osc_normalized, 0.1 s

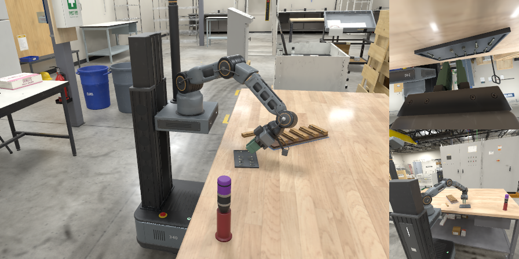R 409 -340 48, -70 -2 -71, 4 -100 0, 13. Base. Camera 471 -1516 616, -23 89 -38, 97 24 -3

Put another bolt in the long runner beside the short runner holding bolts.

[-0.002, -0.002, -0.025, 0.000, 0.000, 0.000, 0.72, 0.000, 0.000, 0.000]
